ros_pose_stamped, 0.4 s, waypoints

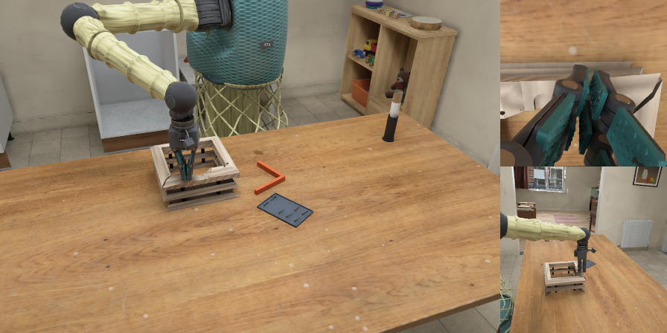R 697 -541 127, 5 -2 -100, -42 -91 -1, 5. Base. Camera 1705 -862 816, -74 39 -54, 46 89 1
pose: {position: {x: 0.6965, y: -0.5413, z: 0.1273}, orientation: {x: 0.976, y: -0.217, z: 0.028, w: 0.003}}
gripper: {position: 0.0046}
base: {forward: 0.0000, left: 0.0000, turn_left: 0.000}

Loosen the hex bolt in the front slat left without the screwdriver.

pose: {position: {x: 0.6966, y: -0.5418, z: 0.1169}, orientation: {x: 0.976, y: -0.216, z: 0.029, w: 0.005}}
gripper: {position: 0.0000}
base: {forward: 0.0000, left: 0.0000, turn_left: -0.001}
